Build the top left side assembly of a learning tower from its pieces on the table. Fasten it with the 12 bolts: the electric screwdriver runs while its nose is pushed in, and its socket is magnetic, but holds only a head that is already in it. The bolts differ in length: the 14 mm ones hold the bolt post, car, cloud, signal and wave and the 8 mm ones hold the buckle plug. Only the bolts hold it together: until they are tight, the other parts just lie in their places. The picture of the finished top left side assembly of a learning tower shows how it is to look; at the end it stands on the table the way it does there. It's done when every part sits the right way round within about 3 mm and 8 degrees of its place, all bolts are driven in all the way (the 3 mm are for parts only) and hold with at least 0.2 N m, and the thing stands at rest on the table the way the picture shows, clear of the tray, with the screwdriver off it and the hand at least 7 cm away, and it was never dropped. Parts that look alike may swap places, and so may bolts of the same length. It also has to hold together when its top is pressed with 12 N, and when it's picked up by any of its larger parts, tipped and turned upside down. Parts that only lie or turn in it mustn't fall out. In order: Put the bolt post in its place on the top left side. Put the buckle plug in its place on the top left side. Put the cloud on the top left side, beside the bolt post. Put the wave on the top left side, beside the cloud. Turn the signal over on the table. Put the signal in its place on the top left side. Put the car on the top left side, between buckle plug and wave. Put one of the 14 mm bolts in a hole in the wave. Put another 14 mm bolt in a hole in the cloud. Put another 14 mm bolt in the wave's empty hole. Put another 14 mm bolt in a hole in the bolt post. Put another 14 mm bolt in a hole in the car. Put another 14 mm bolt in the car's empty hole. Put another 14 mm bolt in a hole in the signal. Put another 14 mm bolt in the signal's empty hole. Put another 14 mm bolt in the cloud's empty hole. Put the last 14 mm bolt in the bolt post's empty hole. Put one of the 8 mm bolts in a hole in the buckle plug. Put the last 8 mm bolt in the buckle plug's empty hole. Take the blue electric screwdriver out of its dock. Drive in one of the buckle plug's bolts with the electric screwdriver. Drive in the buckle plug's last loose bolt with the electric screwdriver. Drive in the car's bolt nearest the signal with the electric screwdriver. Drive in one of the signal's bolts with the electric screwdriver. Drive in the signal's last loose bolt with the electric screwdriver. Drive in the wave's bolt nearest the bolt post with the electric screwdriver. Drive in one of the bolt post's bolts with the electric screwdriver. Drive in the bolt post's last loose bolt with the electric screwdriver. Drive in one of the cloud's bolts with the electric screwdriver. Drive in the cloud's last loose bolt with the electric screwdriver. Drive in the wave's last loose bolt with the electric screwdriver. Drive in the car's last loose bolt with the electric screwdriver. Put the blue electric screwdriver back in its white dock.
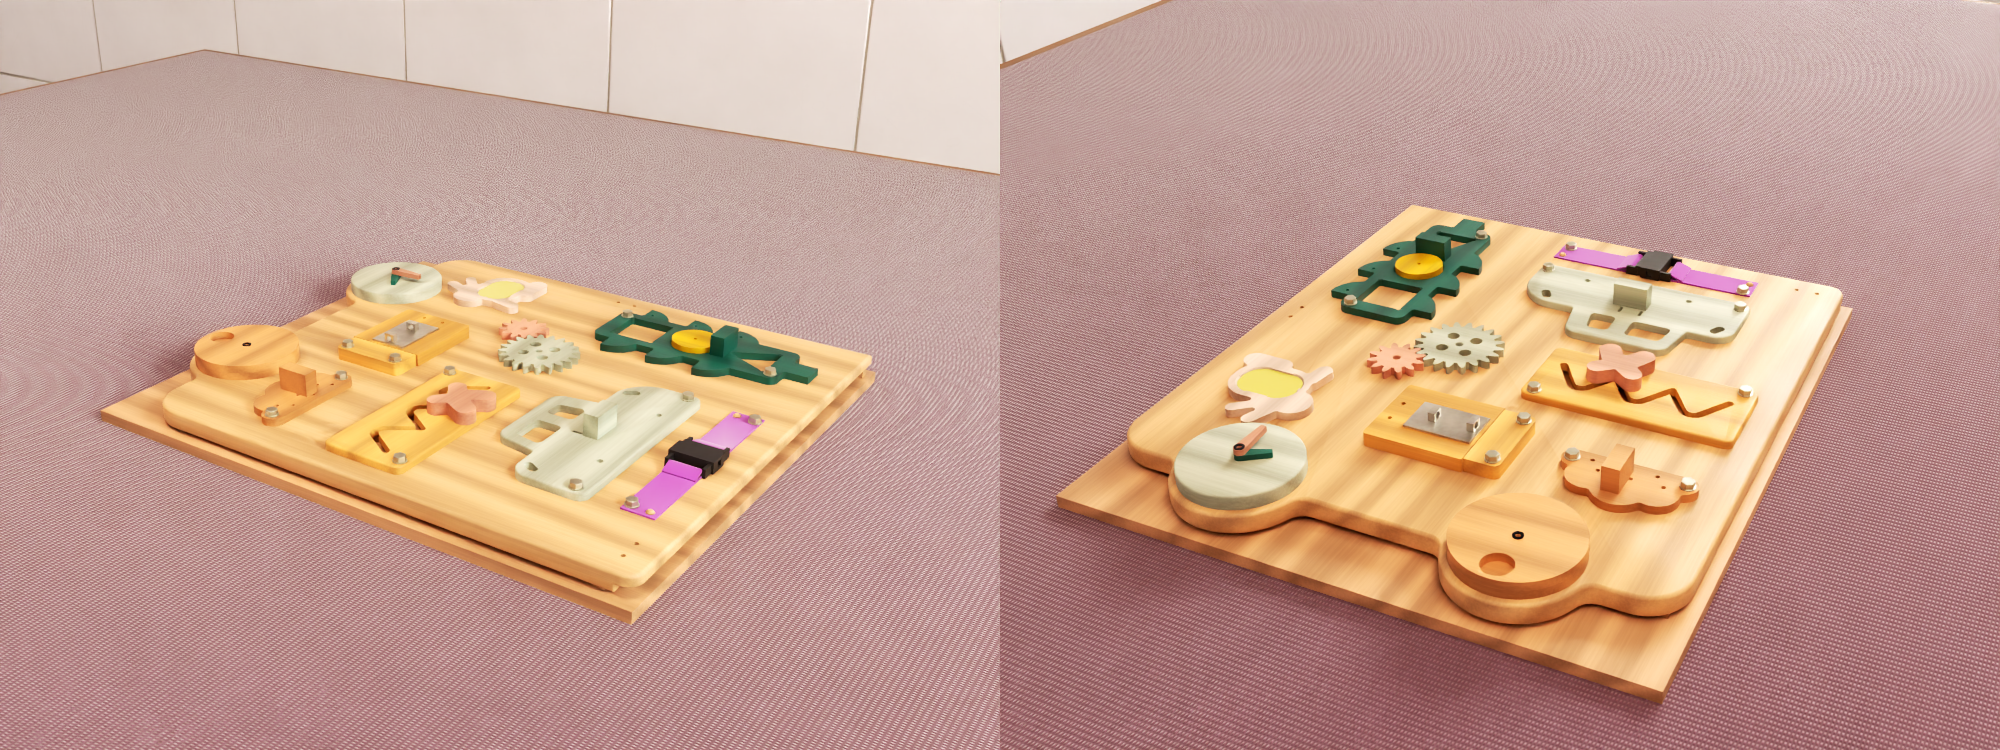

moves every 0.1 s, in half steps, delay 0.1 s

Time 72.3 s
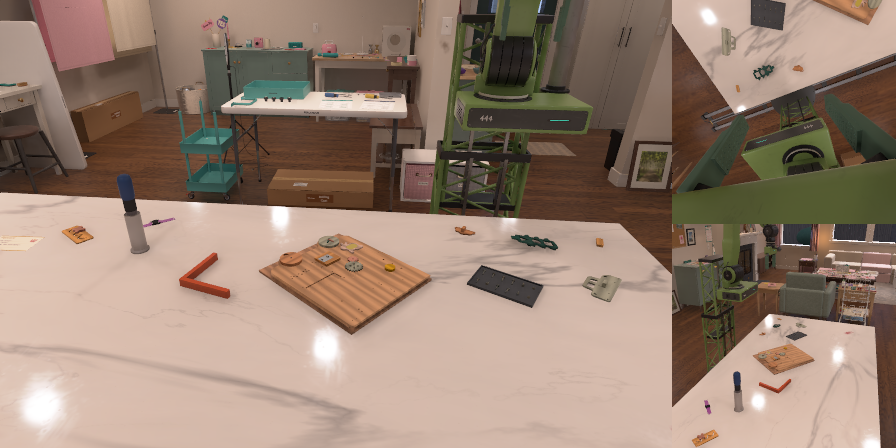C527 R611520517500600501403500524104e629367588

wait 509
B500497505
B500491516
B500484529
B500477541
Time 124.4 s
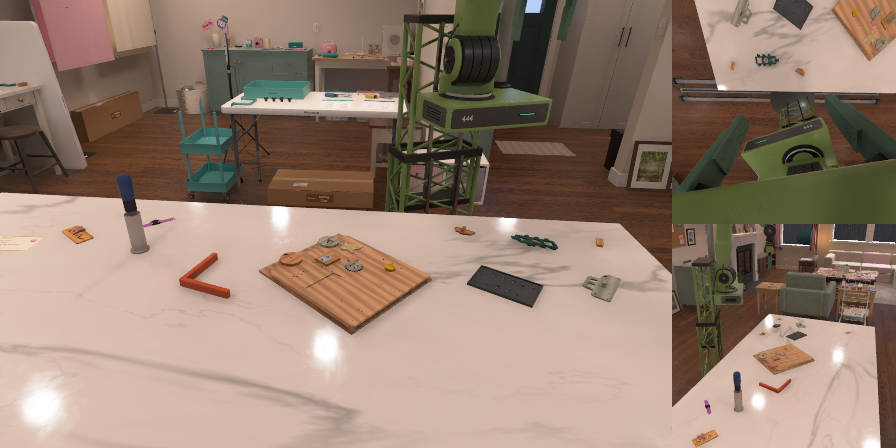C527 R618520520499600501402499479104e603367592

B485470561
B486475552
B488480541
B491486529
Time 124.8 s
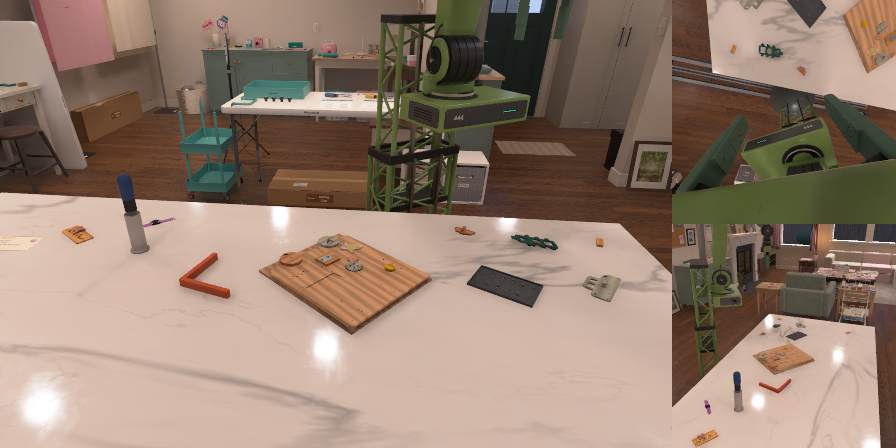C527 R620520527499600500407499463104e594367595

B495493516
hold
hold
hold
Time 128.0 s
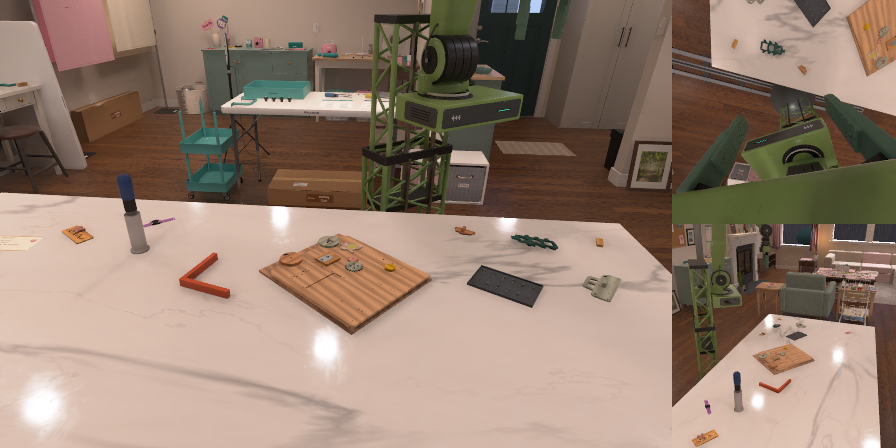C527 R621520528499600500408500461104e593367596

R509524484503496501460
R517542474506496501460
R521558467507494503460
R528570459507492503462
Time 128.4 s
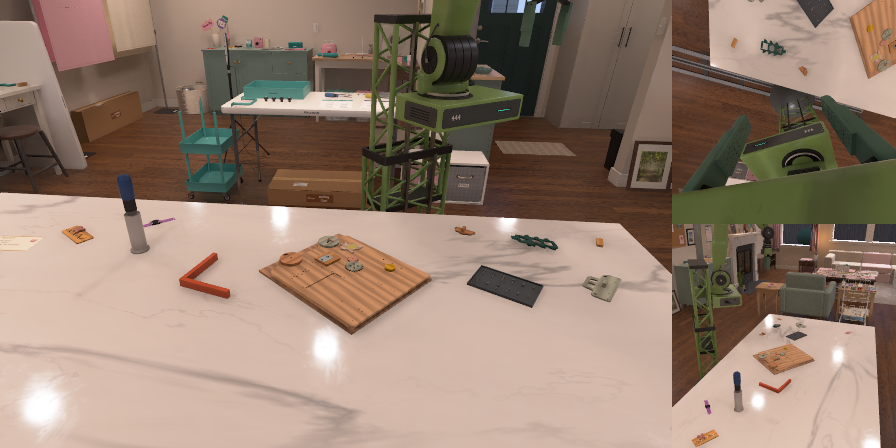C527 R623527524498600503409500458080e600369580

R533576459504490502500
R534582458504490502500
R535584459504490502500
R537586458503490501500
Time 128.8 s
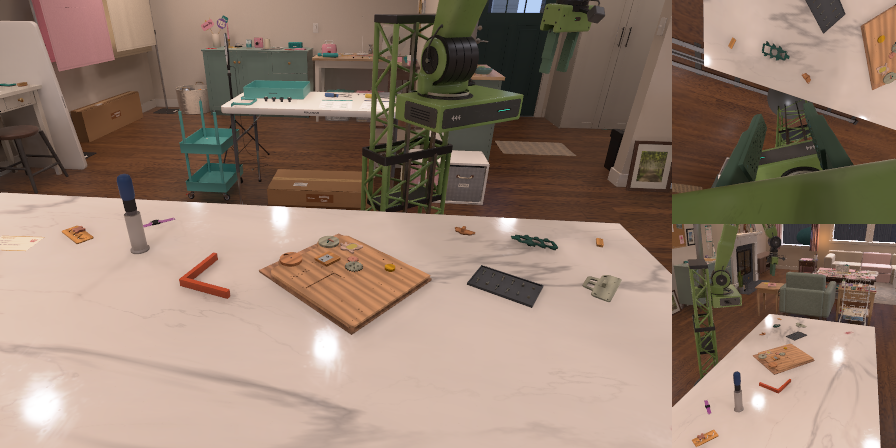C527 R630544515496600507412500452049e614378552

R541586460502488499500
R543586464502488499500
R545584467500488500500
R545586474499486498500
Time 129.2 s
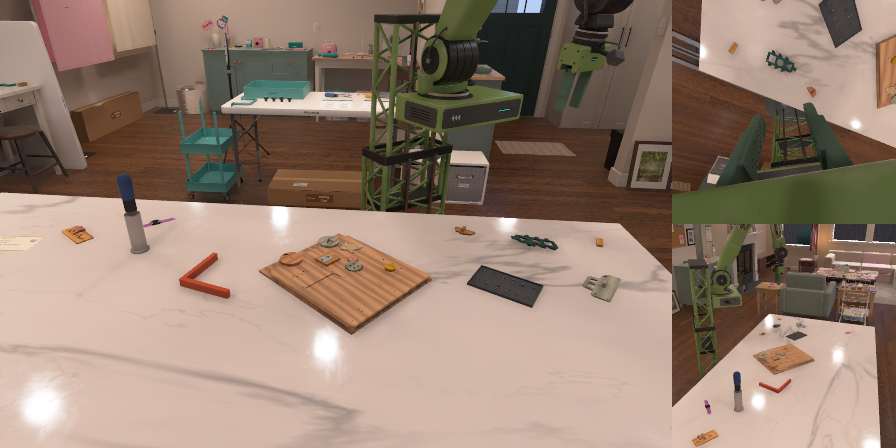C527 R639563507495599509417501444049e630391528

R545588482499486498500
R547590483499486498500
R548590489499484498500
R550590495498484497500
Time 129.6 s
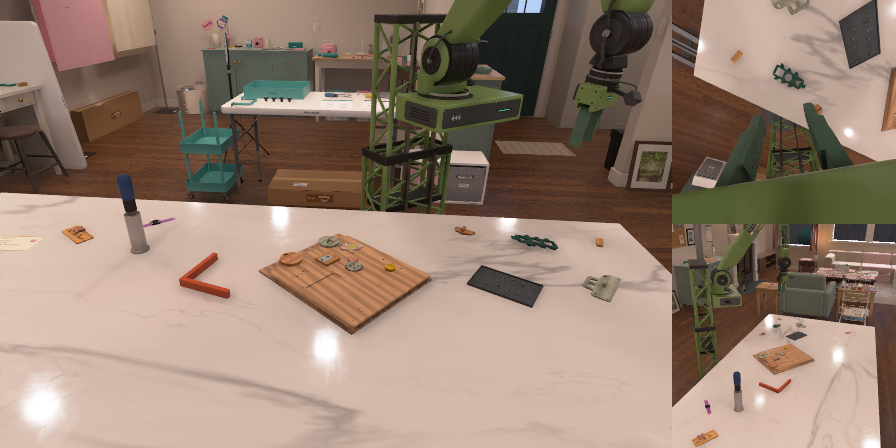C527 R649583502494600508424501435049e646408510

R553590500498484497500
R555588504498484497500
R555586506498484497500
R553586508496482498500
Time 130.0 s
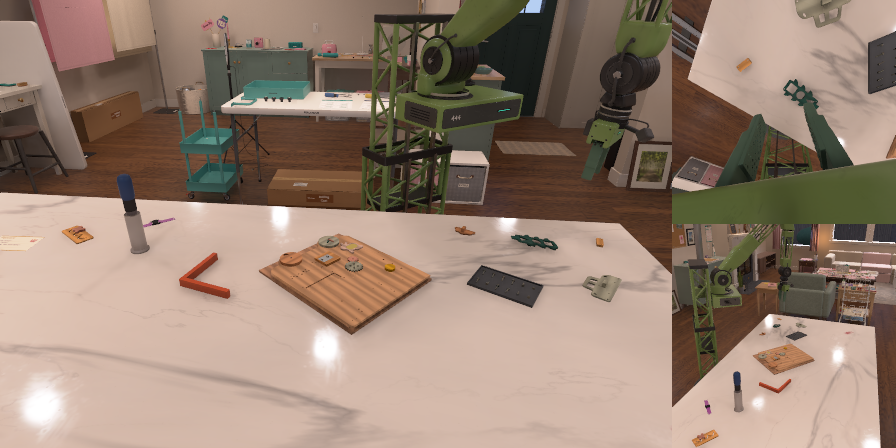C527 R661602503495600506432501426049e665426500

R554588509496482498500
R552586513497482495500
R551584519497482495500
R551588521497482495500
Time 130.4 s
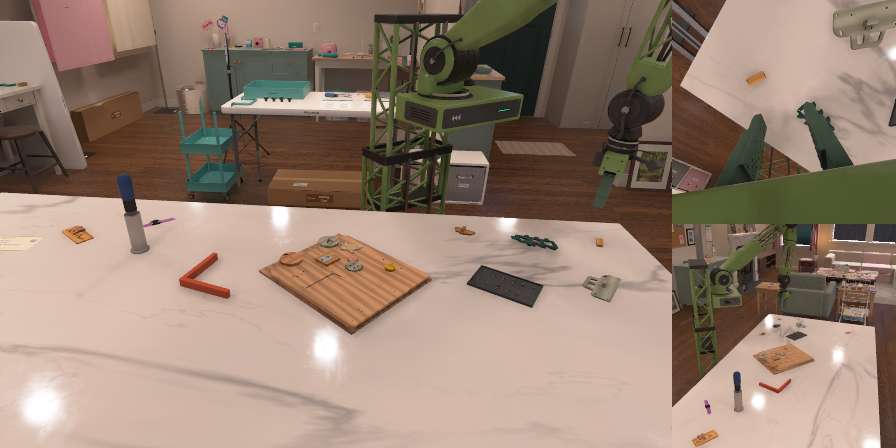C527 R673621505497600504443501418049e683446495

R549592520495484496500
R542588515495486496500
R531574510498490497500
R519550507498494497500
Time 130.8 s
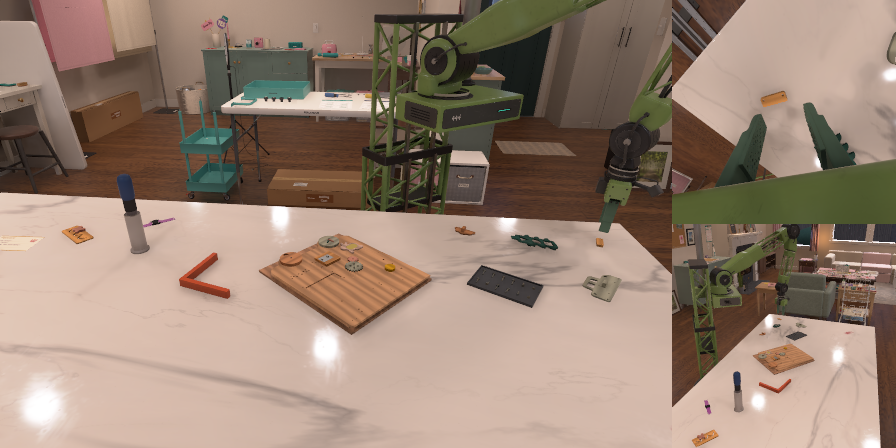C527 R683641509499600501453500412049e698466494

R511528505499496498500
R505510504
hold
hold
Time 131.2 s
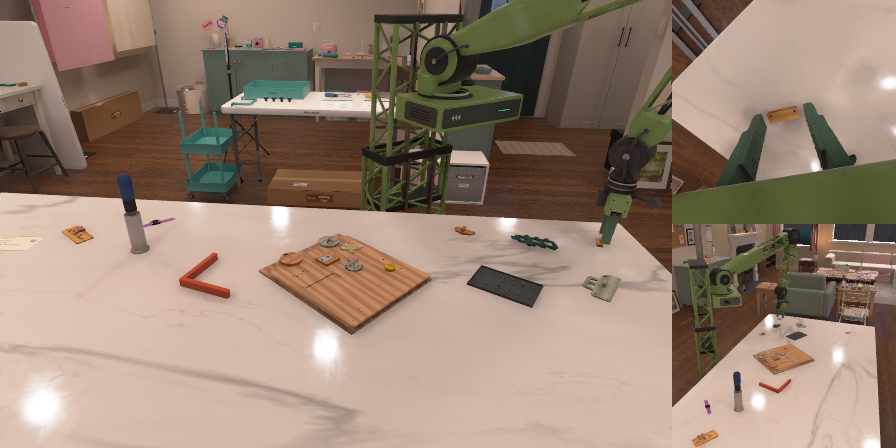C527 R685646510500600500455500411049e701470494

hold
hold
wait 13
R499504503
R499508503
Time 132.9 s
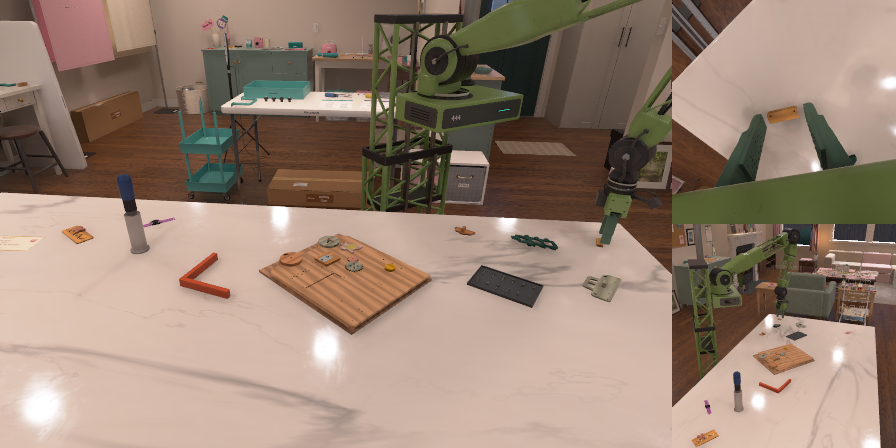C527 R685646510500600500455500411049e701470494

R499514503
R499518503
R499518503499500498500
R501514502499500498484
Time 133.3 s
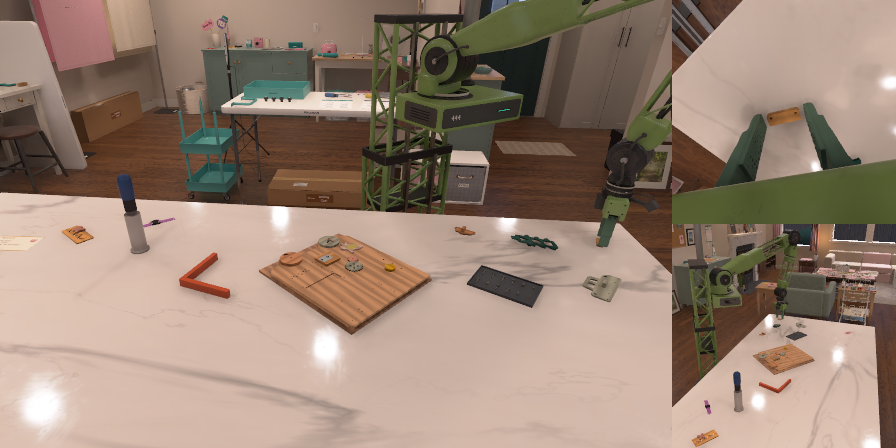C527 R684650511500600500455500411049e702474493

R498508501
hold
hold
R500500500
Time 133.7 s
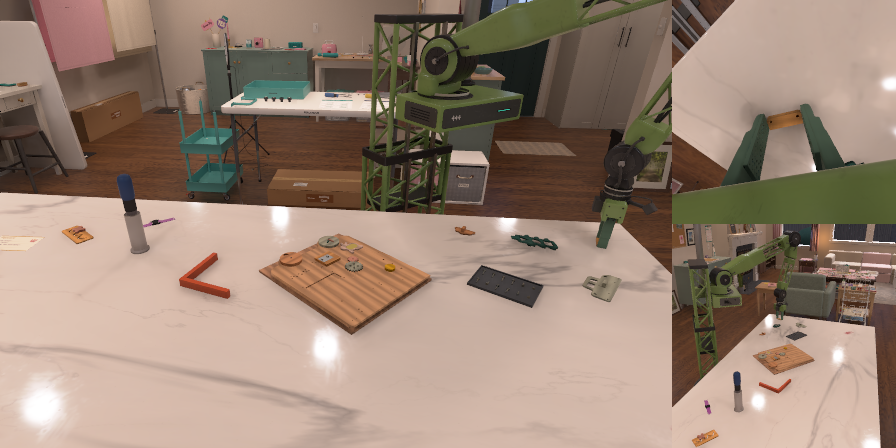C527 R684651511500600500455500411042e703475493

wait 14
R500494500
R500486500
R500468500
R500448500
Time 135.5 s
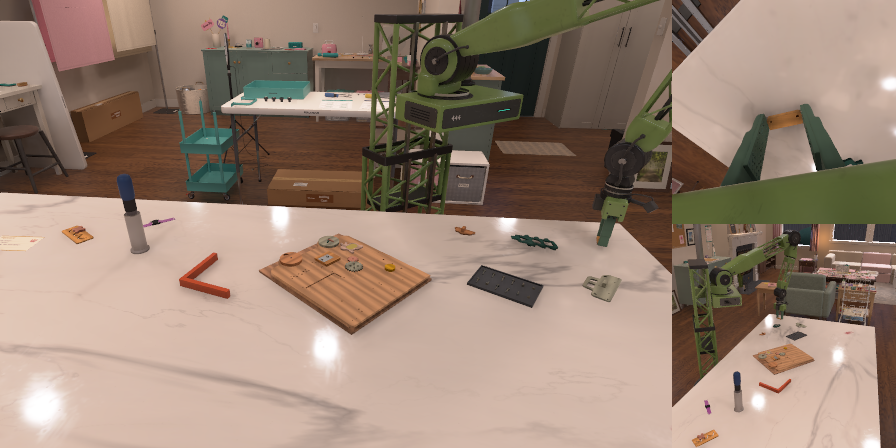C527 R684647511500600500455500411042e701471494

R500434500501500502500
R502432499
R502442499
R497460499
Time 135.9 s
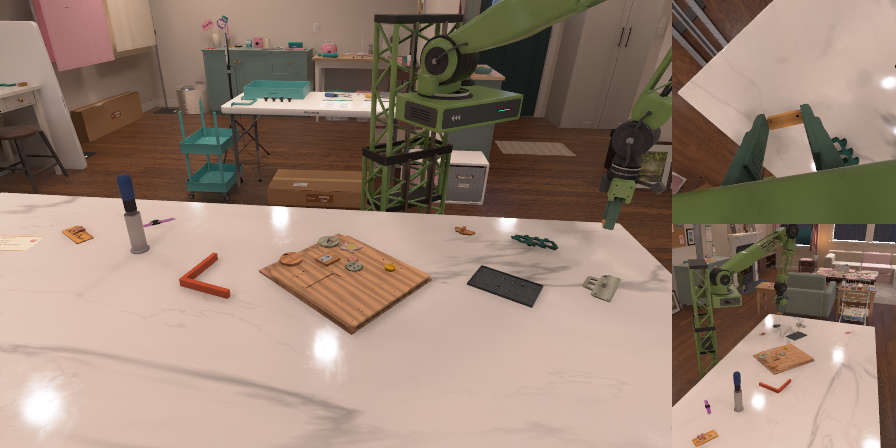C527 R685633511500600500455500411042e696456499

R497478499
hold
hold
hold
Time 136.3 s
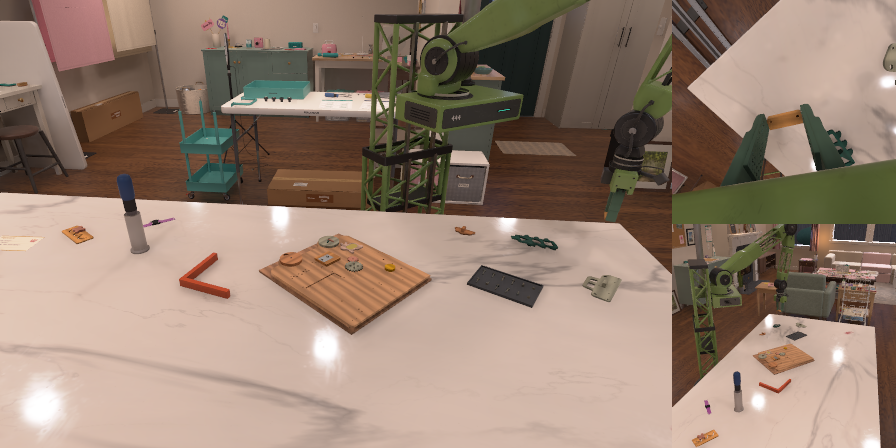C527 R684631510500600500455500411042e695453500

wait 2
B500500498
B501501493
B502503486
B502504479
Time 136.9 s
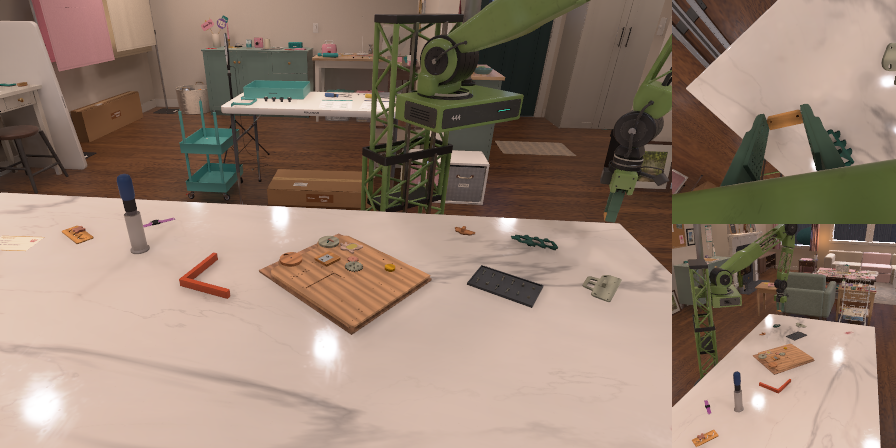C527 R683631509500600500454500411042e693453498

B503505473
B504506466
B505507460
B506508455
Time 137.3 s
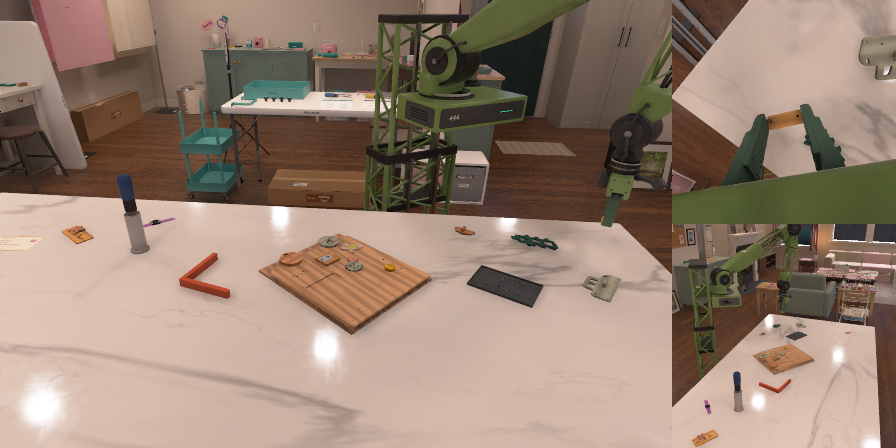C527 R676631500500600500446500416042e683453487

B506510449
B506512444
B506514439
B506515435
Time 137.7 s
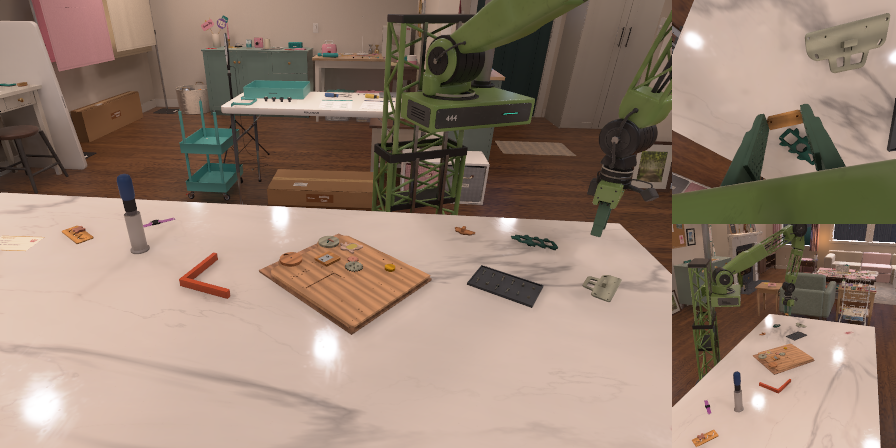C527 R661631486500600500433500425042e666453472

B507517431
B506519427
B505520424
B504521421
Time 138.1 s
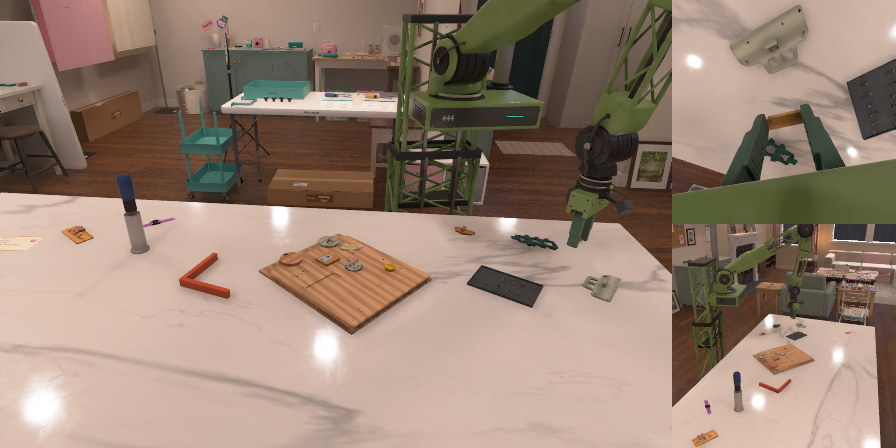C527 R639631473500600500419500441042e640453458

B503523419
B502524418
R500500500498500501500 B500524417
B498524416
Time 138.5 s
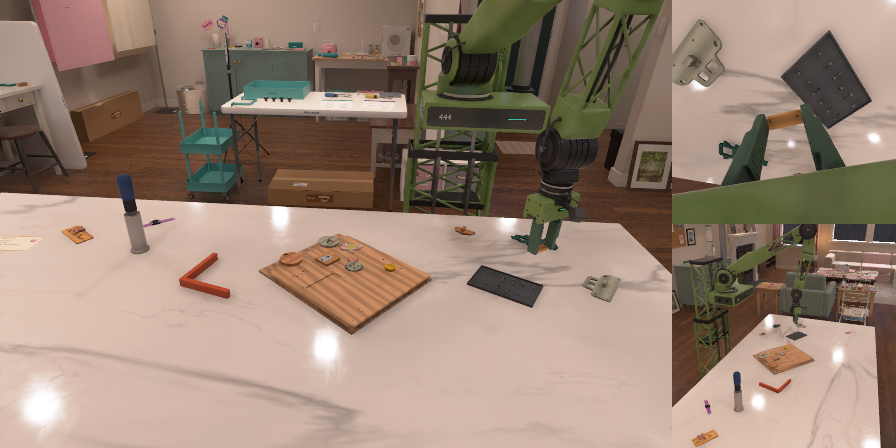C527 R613631466500600500407500463042e610453451

B497525415
B496524416
B494523417
B493522419
